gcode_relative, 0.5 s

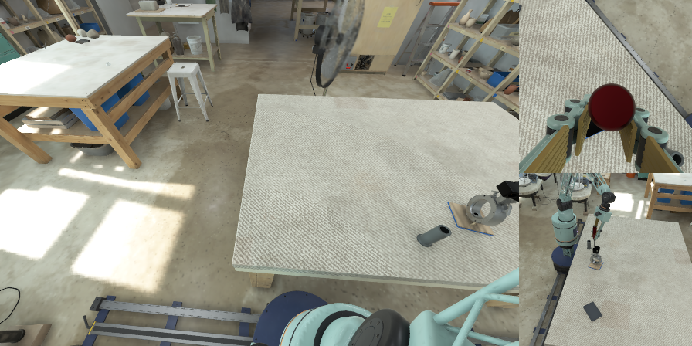R 543 -520 339, -23 -30 -92, -80 60 0, 34. Base. Head 12 50. Camera 55 226 686, 63 13 -77, 21 -98 0

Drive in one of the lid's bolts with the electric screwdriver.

G91 G1 X-0.6 Y-0.4 Z-2.8 A0.0 B0.0 C0.0 S19.9
